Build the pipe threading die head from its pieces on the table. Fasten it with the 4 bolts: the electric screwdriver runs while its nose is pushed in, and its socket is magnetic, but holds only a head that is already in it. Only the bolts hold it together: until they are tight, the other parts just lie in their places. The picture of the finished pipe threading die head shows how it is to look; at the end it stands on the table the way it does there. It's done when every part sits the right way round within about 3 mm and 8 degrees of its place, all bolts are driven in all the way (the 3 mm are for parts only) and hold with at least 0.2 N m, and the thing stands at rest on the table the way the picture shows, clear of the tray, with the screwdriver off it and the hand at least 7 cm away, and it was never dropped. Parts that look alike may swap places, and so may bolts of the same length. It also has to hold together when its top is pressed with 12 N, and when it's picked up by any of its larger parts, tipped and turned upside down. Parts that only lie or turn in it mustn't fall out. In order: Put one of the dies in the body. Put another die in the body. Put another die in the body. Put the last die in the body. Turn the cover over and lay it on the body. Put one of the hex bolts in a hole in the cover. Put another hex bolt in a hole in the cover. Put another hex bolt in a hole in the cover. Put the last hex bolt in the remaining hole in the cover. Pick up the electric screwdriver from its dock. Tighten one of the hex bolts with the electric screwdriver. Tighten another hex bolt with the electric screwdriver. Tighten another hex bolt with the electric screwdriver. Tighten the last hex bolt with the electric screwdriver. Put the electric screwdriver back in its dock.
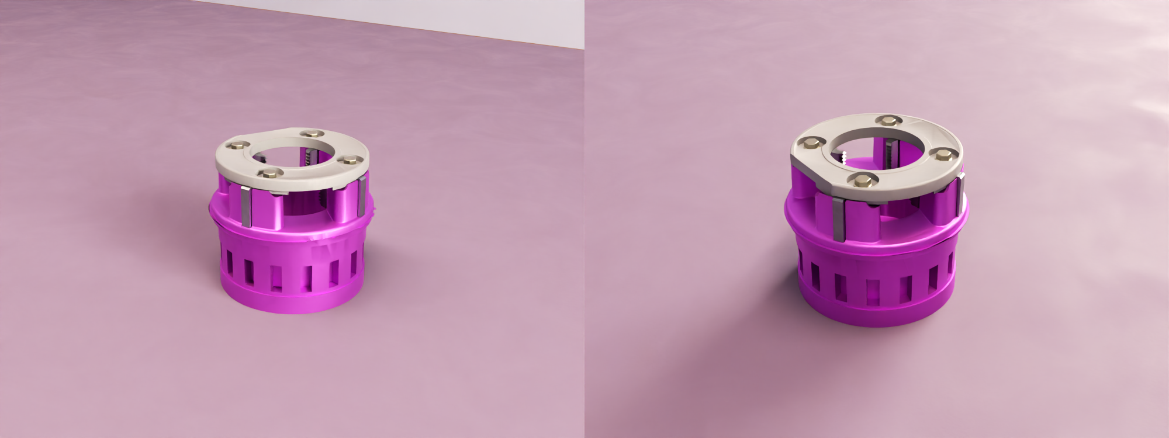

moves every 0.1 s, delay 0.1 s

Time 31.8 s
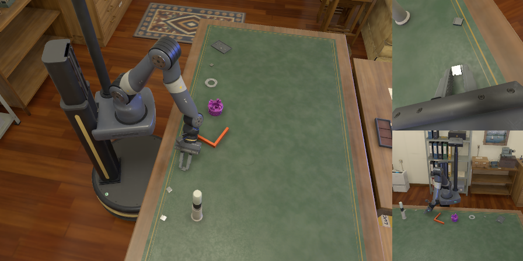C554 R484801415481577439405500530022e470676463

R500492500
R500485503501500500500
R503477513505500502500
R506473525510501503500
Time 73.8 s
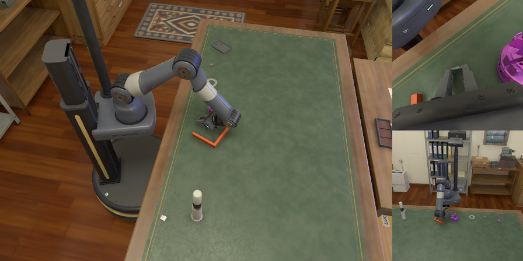C554 R503800484440564547561499579022e490694470

hold
hold
R499500499500500500514
R499500499500500500512
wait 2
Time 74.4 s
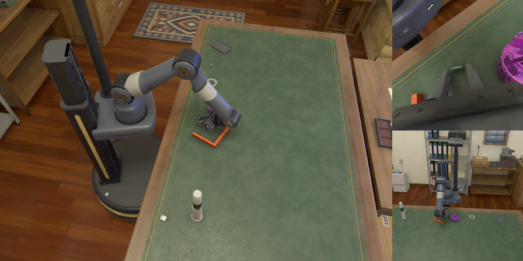C554 R503800484439564547561499579034e490694470

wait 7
R499499500499500499500
R499499501498500497500
R499500501496500494500
R498500500492500489500
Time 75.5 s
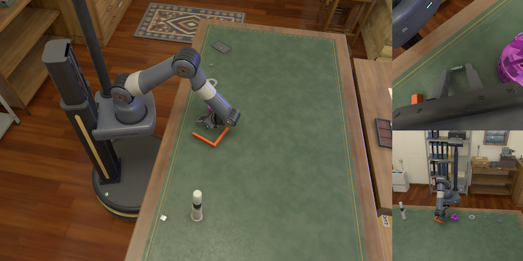C554 R503800484442567545561499579034e489693470

R497500500488500484500
R497501501486500481500
R498501501484499479500
R498500500483499478500
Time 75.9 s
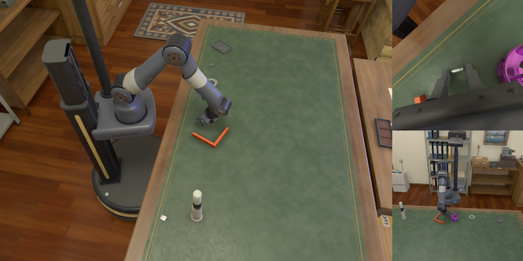C554 R502801485460586531561500580034e481682475

R498500500483500478500
R499500501485500479500
R500499501487500481500
R500499500490500487500
